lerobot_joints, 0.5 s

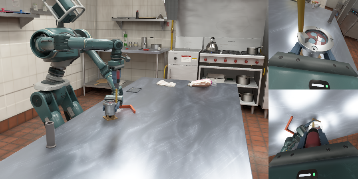R joints 97 38 -98 89 -85 87 -124, 514 -191 235, 1 -1 -100, -11 -99 1, 36. L joints 42 2 -70 59 -65 28 -82, 473 -197 61, 13 -94 -30, -99 -14 1, 63. Torso joints 414. Base. Camera 1095 -1598 553, -31 92 -24, 95 32 1
{"right_j1.pos": 97.0, "right_j2.pos": 38.3, "right_j3.pos": -97.6, "right_j4.pos": 88.6, "right_j5.pos": -84.9, "right_j6.pos": 86.7, "right_j7.pos": -123.8, "right_grip.pos": 32, "left_j1.pos": 41.7, "left_j2.pos": 2.4, "left_j3.pos": -70.0, "left_j4.pos": 59.3, "left_j5.pos": -64.9, "left_j6.pos": 28.1, "left_j7.pos": -82.2, "left_grip.pos": 57, "t1.pos": 413.8, "forward.pos": 0.0, "left.pos": 0.0, "turn_left.pos": 0.0}

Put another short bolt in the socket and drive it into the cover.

{"right_j1.pos": 85.3, "right_j2.pos": 38.6, "right_j3.pos": -83.0, "right_j4.pos": 89.0, "right_j5.pos": -94.2, "right_j6.pos": 93.6, "right_j7.pos": -123.3, "right_grip.pos": 0, "left_j1.pos": 40.9, "left_j2.pos": 1.8, "left_j3.pos": -69.1, "left_j4.pos": 57.9, "left_j5.pos": -64.6, "left_j6.pos": 28.8, "left_j7.pos": -83.8, "left_grip.pos": 48, "t1.pos": 420.3, "forward.pos": 0.0, "left.pos": 0.0, "turn_left.pos": 0.0}
